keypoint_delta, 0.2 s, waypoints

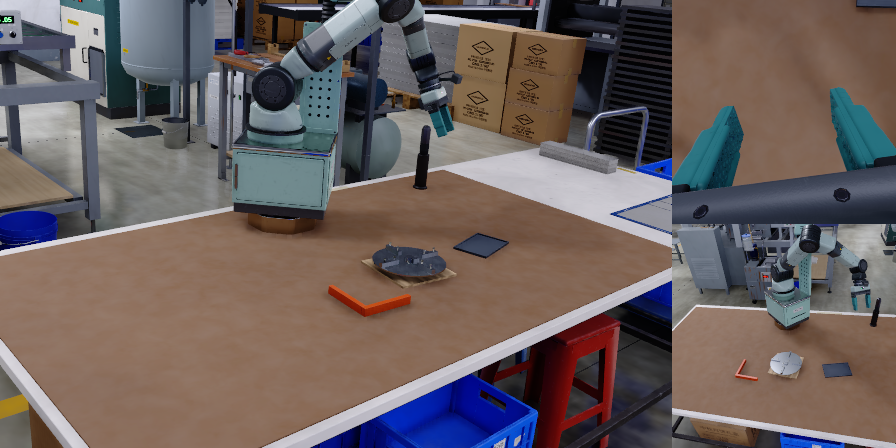R 356 489 2184, 40 90 -18, -39 -1 -92, 70. Camera 739, 2 35 94, 100 -7 0

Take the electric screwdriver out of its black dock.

R501498528484503525514504516
